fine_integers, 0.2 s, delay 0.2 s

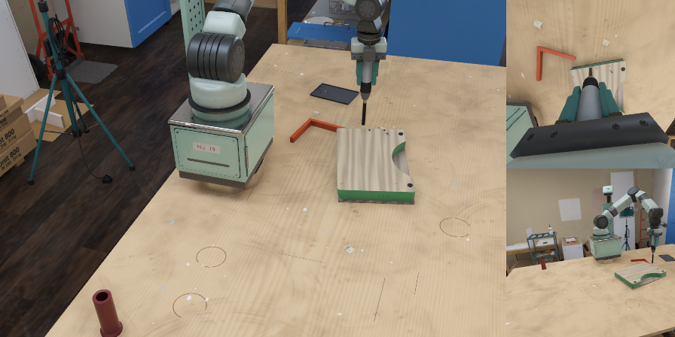R 329 276 971, 1 0 -100, 97 24 1, 32. Camera 557 -1236 1749, -30 76 -58, 94 34 -5
32945,27573,97056,19321,24700,103,3184

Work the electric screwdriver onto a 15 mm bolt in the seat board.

33889,26727,97155,19321,24700,104,0
